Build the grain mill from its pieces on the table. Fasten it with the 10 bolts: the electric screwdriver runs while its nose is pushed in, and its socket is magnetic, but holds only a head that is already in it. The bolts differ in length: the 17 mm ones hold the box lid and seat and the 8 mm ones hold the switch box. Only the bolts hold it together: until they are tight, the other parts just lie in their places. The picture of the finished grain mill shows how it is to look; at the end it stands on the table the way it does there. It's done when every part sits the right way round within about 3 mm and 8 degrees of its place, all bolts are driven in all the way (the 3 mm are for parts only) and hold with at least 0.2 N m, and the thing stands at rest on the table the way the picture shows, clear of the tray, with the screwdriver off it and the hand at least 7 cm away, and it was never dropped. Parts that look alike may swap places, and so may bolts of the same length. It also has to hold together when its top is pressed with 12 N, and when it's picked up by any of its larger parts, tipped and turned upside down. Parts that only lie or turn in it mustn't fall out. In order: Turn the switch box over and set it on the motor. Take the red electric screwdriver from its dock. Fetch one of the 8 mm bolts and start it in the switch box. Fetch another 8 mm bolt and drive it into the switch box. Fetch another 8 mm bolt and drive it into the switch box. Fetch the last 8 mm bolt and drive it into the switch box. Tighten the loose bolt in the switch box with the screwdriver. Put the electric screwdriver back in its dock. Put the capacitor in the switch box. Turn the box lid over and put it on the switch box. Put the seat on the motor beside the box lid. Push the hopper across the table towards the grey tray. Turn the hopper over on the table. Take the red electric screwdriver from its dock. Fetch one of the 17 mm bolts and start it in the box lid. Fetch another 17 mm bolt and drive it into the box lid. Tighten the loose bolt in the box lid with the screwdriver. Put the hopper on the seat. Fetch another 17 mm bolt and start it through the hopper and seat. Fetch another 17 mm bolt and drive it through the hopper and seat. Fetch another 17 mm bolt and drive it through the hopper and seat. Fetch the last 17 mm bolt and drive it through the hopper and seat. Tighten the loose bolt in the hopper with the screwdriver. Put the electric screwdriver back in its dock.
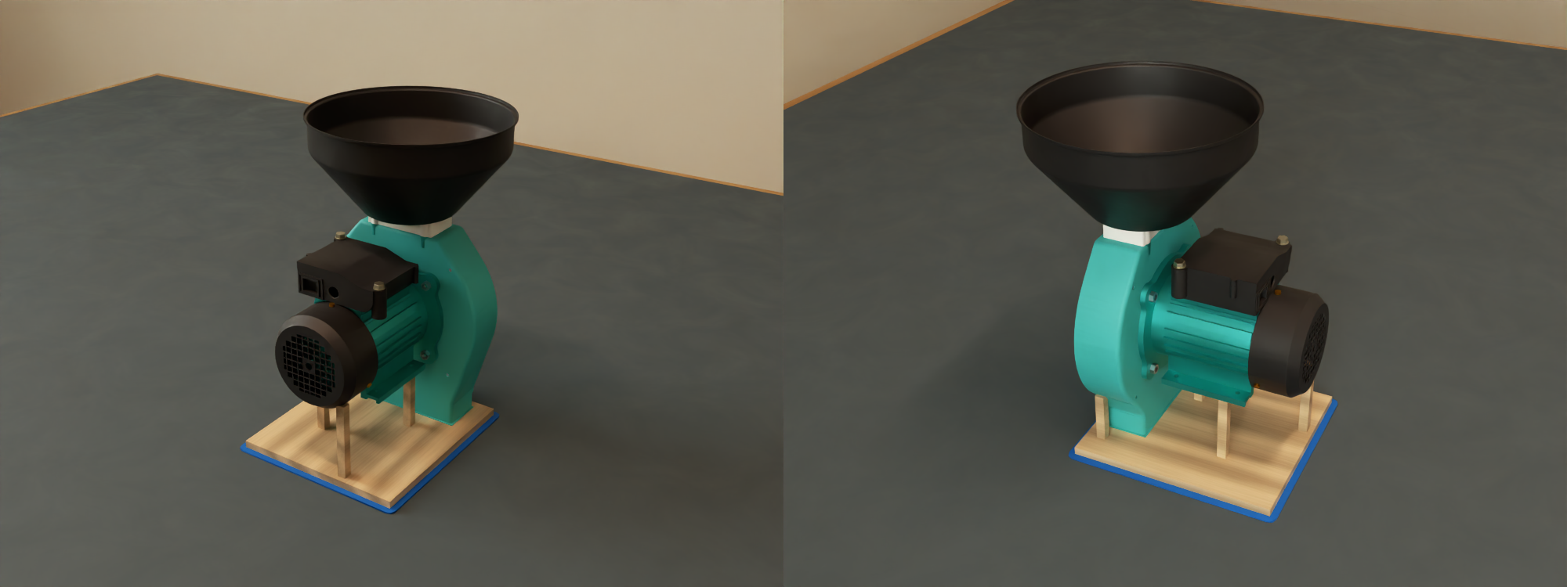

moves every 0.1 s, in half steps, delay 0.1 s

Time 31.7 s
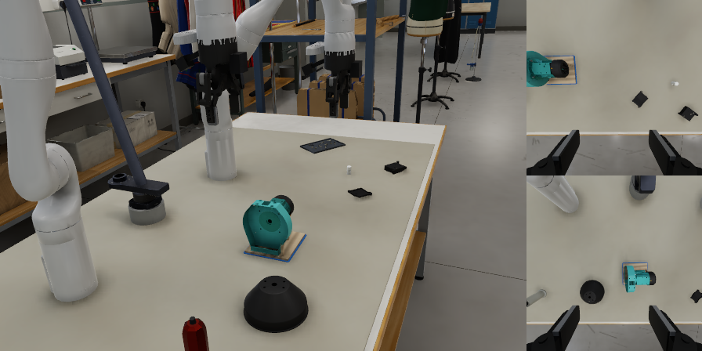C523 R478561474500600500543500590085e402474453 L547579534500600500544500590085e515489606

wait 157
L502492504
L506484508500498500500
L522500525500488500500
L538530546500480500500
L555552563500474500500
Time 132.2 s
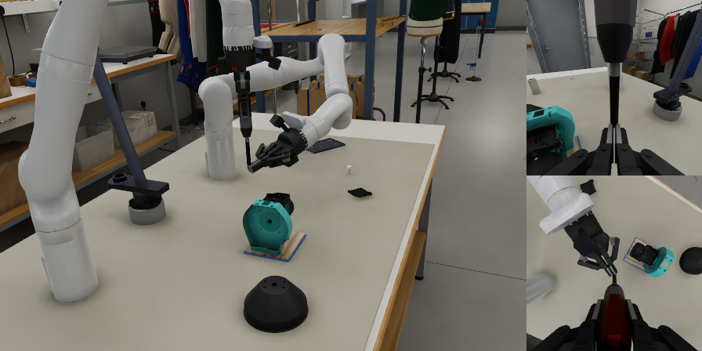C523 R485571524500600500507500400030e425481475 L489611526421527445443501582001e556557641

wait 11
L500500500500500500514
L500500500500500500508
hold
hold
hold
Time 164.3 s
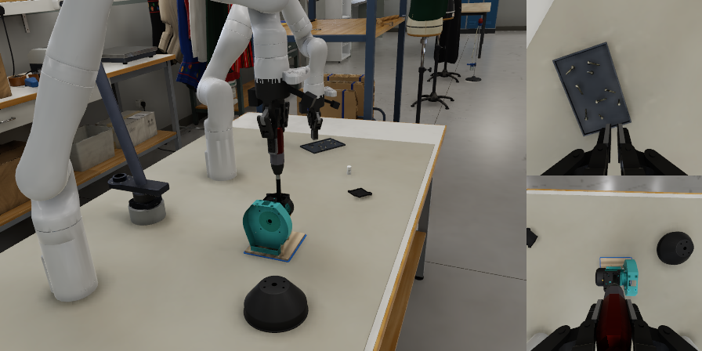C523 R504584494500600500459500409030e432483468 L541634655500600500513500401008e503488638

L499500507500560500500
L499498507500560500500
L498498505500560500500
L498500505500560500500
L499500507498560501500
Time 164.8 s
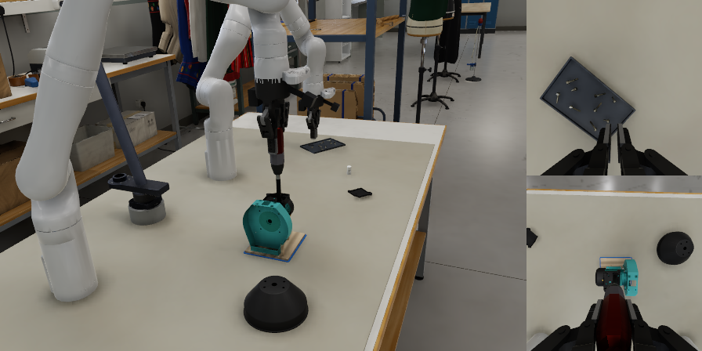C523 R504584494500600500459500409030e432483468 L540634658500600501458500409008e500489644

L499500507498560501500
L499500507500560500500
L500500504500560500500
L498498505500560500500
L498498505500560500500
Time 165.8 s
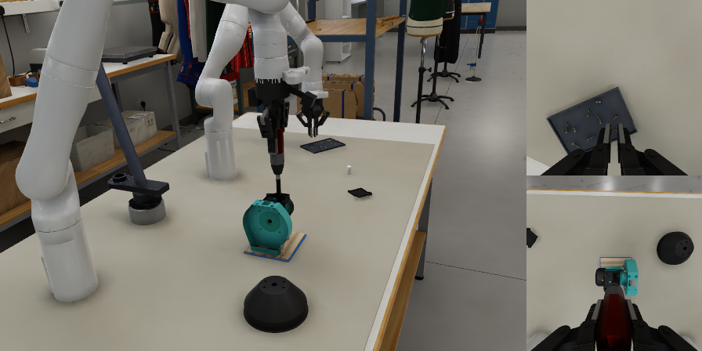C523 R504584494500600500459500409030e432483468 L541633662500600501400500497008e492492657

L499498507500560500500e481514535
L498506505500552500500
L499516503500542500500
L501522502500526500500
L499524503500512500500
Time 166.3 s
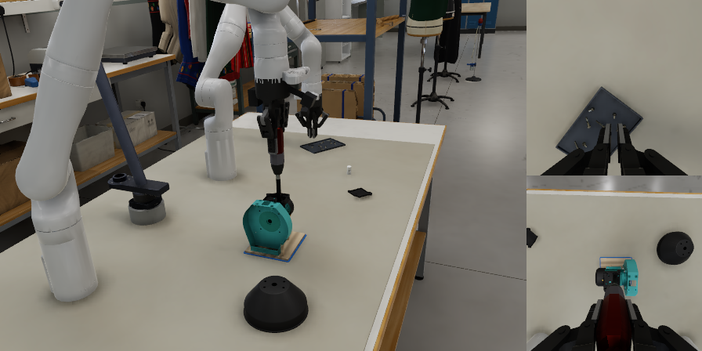C523 R504584494500600500459500409030e432483468 L541635663500600500410500543008e489496665

L500518500
hold
hold
hold
hold
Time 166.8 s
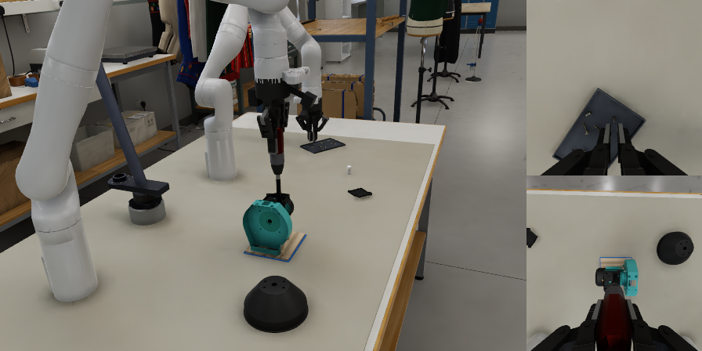C523 R503584494500600500459500409030e432483468 L541638663500600500411500545008e491498667

hold
hold
hold
hold
hold
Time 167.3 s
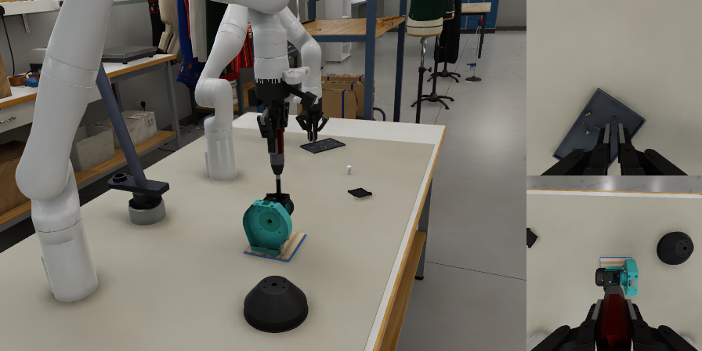C523 R504584494500600500459500409030e432483468 L541638663500600500411500545008e491498667

hold
hold
hold
hold
hold
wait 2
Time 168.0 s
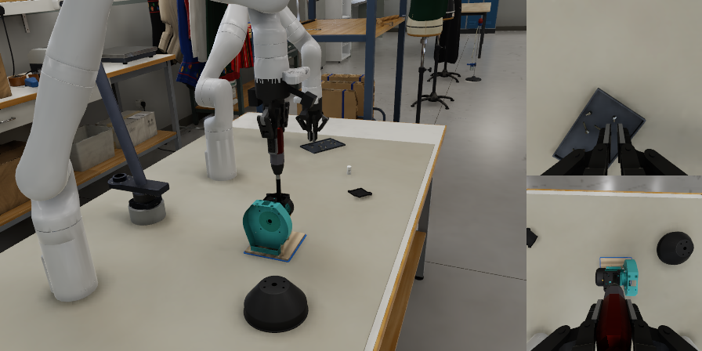C523 R504584494500600500459500409030e432483468 L542638663500600500411500545008e491498667

hold
hold
hold
hold
hold
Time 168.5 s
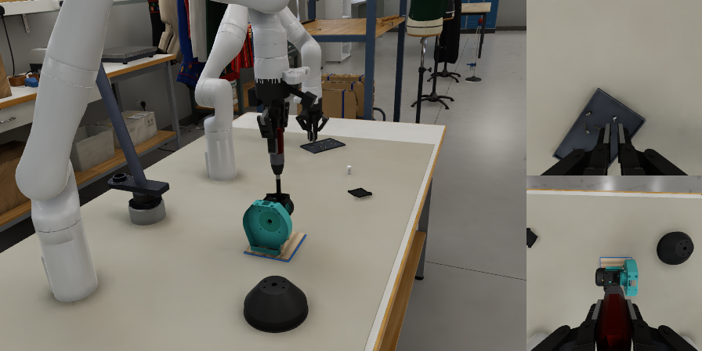C523 R504584494500600500459500409030e432483468 L542638663500600500411500545008e491498667

hold
hold
hold
hold
hold
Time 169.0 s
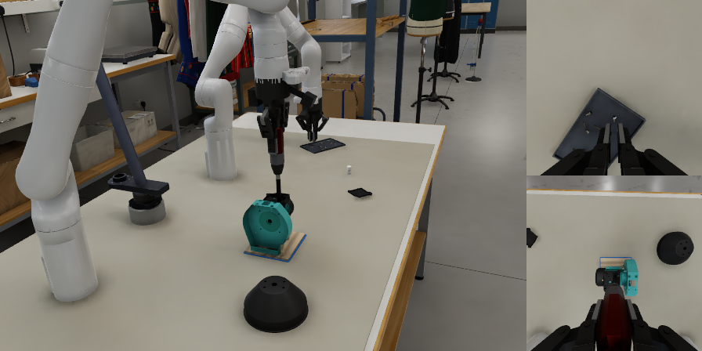C523 R504584494500600500459500409030e432483468 L542638663500600500411500545008e491498667

hold
hold
hold
hold
hold
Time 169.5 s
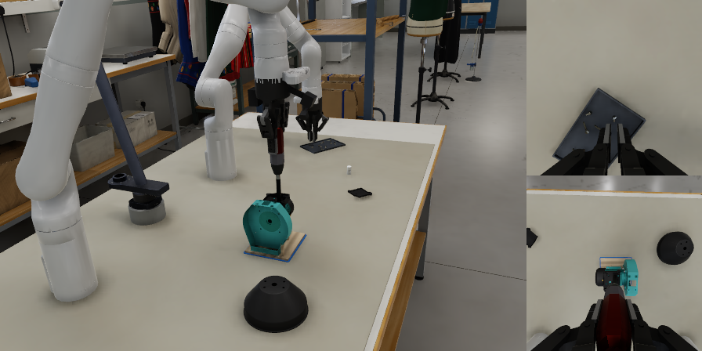C523 R504584494500600500459500409030e432483468 L542638663500600500411500545008e491498667

hold
hold
hold
hold
L500504500
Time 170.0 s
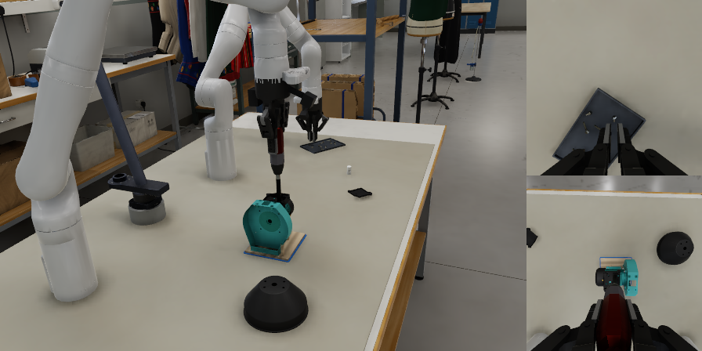C523 R504584494500600500459500409030e432483468 L542638663500600500411500545008e491498667

R500500500 L500516500500498500500
L500526500500496500500
L501526497
L502522499500498500500
L500518500
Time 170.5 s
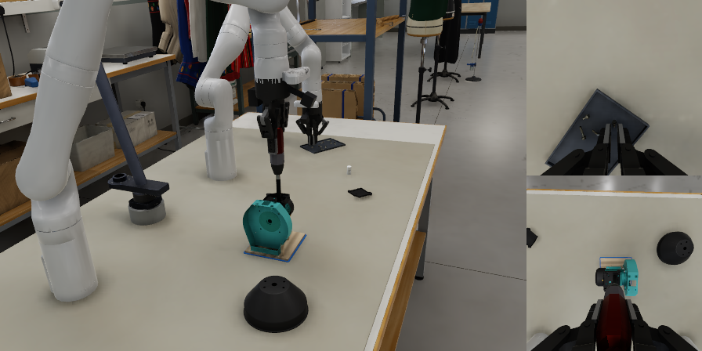C523 R503584494500600500459500409030e432483468 L542642663500600500410500544008e494500668

L499514503
hold
hold
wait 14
L500502500500500500495
hold
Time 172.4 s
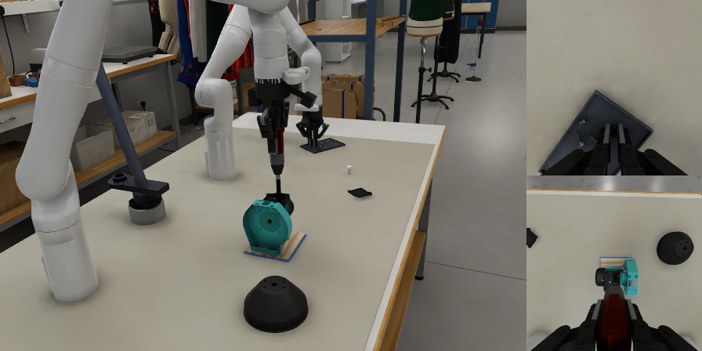C523 R503584494500600500459500409030e432483468 L542645663500600500410500543008e496502669

hold
hold
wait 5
L500494500
L501486497
L500484491
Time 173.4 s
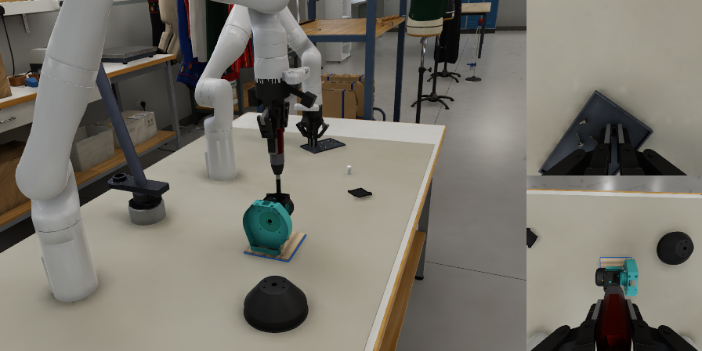C523 R503584494500600500459500409030e432483468 L542644663500600500410500543006e496501669

L500490485
L498500486
L500508491
L499514498
L500512500500500500515
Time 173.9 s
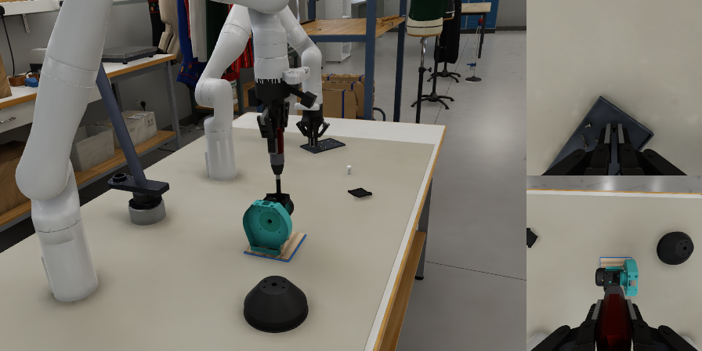C523 R503584494500600500459500409030e432483468 L542644660500600500410500543006e496500667

L498506501500500500506
hold
L500500500
hold
hold
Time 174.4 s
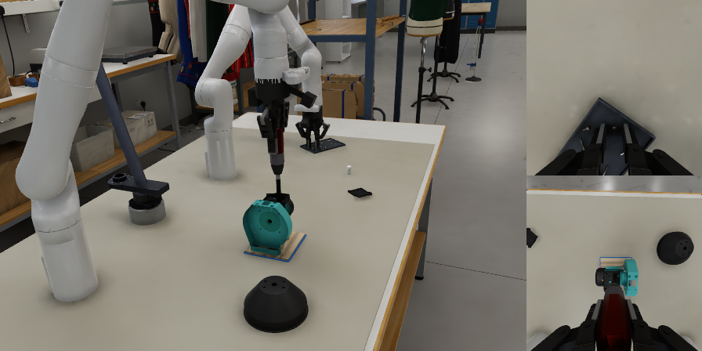C523 R503584494500600500459500409030e432483468 L542645660500600500410500543021e497501667

hold
hold
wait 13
L501500502
L502496504
L503496507
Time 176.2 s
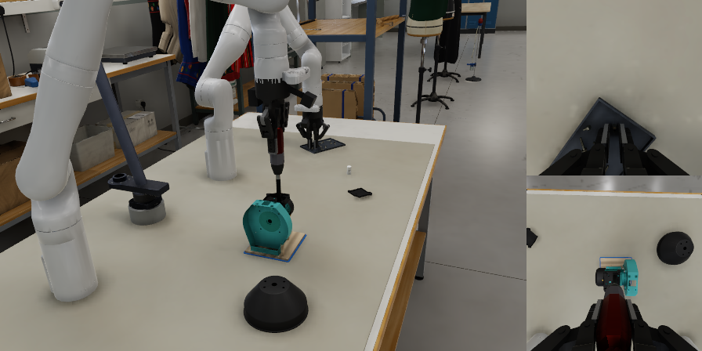C523 R503584494500600500459500409030e432483468 L542645661500600500410500543012e497501667

L505498511500500500496
L504502509
L501506502
hold
hold
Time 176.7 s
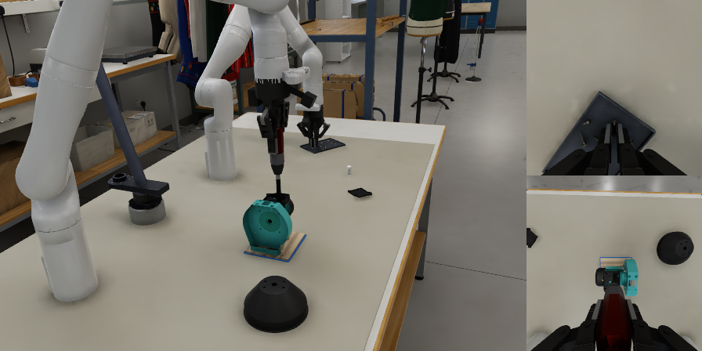C523 R503584494500600500459500409030e432483468 L542645662500600500410500543006e496501668

L500502500
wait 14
L500500500
L500498500
hold
hold
hold
hold
hold
L500502500
hold
L500502500
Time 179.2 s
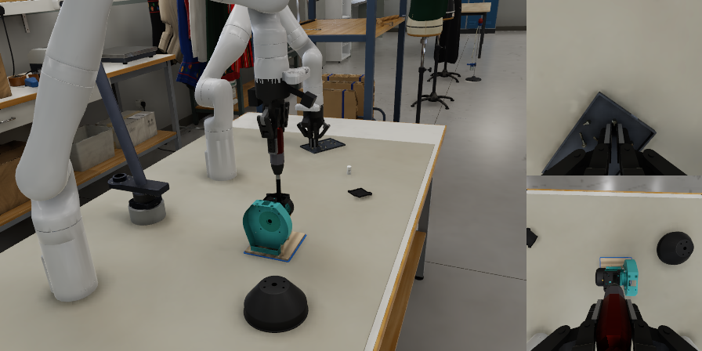C523 R503584494500600500459500409030e432483468 L542645662500600500410500543006e497501668

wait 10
L500500500500500500495
hold
hold
hold
hold
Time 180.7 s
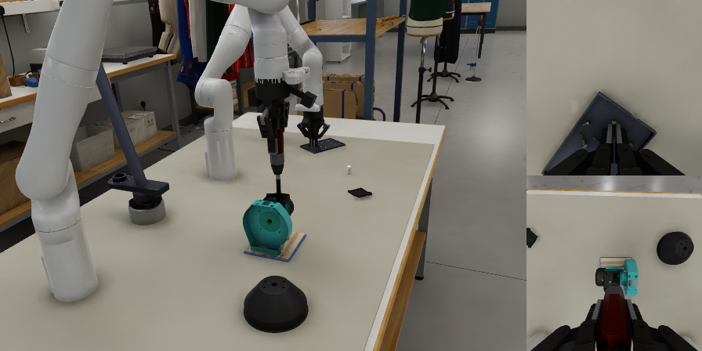C523 R503584494500600500459500409030e432483468 L542645662500600500410500543002e497502668

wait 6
L500488500
L501474502
L501468502
L498474501
L499484498
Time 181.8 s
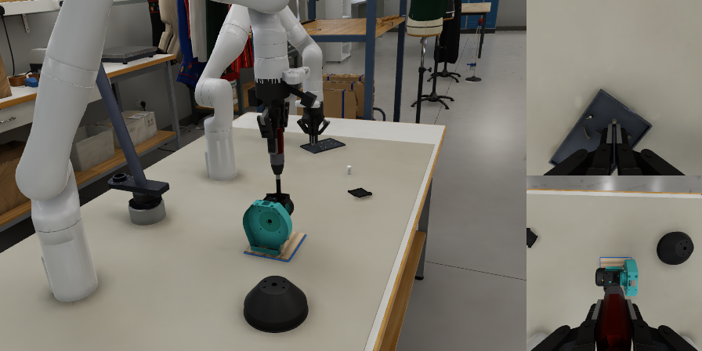C523 R503584494500600500459500409030e432483468 L542641662500600500410500543002e494499667

hold
hold
hold
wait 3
L502490499
L501474497
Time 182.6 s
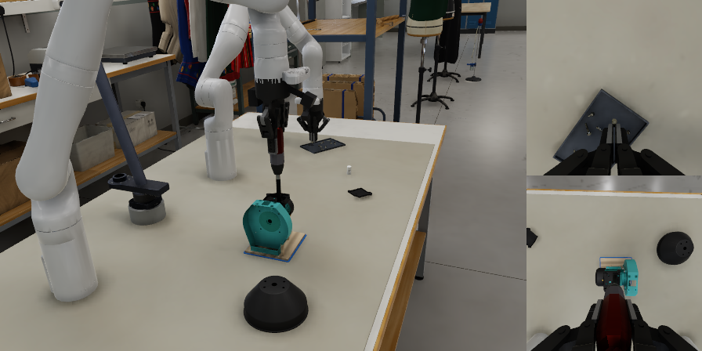C523 R503584494500600500459500409030e432483468 L542639662500600500410500543002e492498666

L504464479497502503500
L504466450492504510500
L508474422490508516500
L509480404487510519500
L509486393484512523500
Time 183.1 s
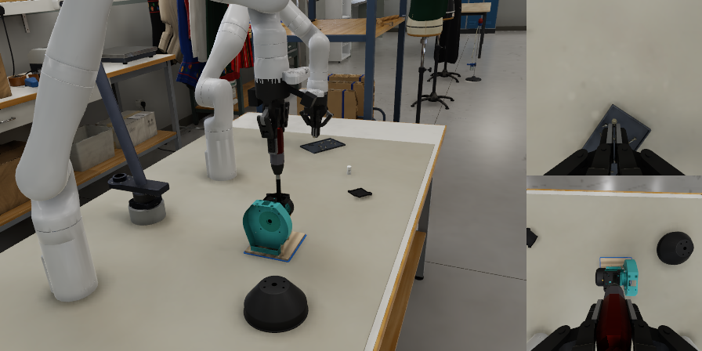C523 R503584494500600500459500409030e432483468 L544631650493600495412496547002e492496663

L512486391484510523500
L510486390483510521500
L505486390483510521500
L505488390480510520500
L509490388480510520500
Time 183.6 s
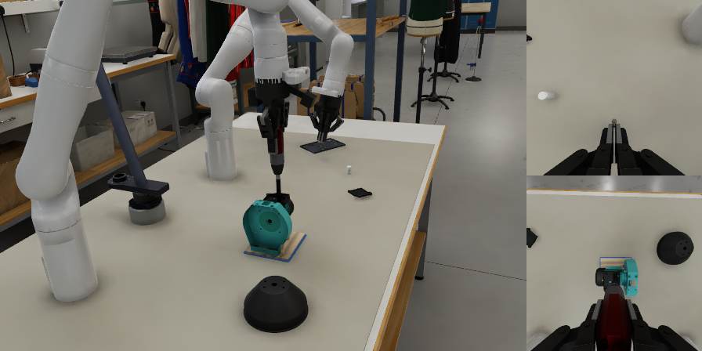C523 R503584494500600500459500409030e432483468 L546627622473595482418487556002e508502660

L508488391480510520500
L503484395480510520500
L497482401480510520500
L491480403480510518500
L483478404480508518500
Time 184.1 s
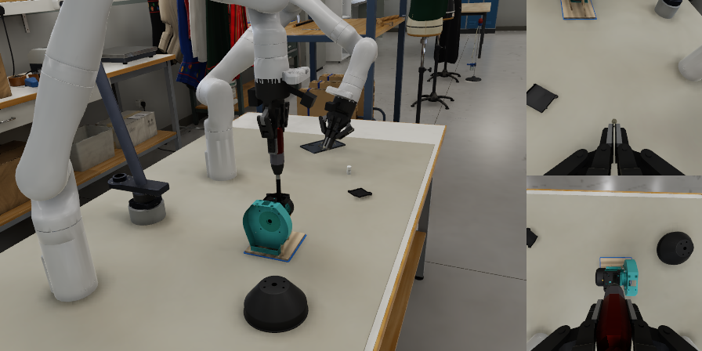C523 R503584494500600500459500409030e432483468 L547623594455584470426484566002e525512655

L475478406480508518500
L468482409480508518500
L458484412480506518500
L450484417479506516500
L442482421477506517500
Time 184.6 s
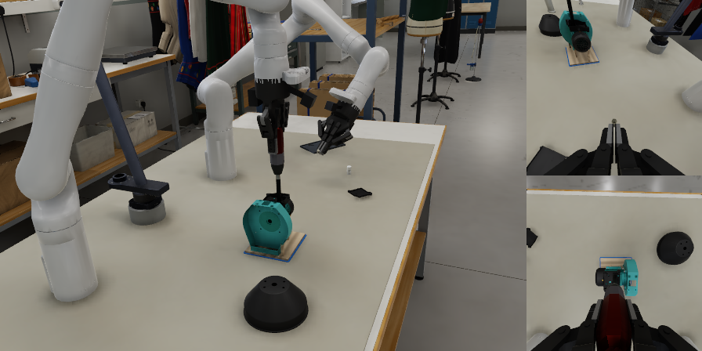C523 R503584494500600500459500409030e432483468 L539618570441570460434485573002e536522650

L436482426477506517500
L428482429477506517500
L421482432477504517500
L416480435477504517500
L417482437478504514500
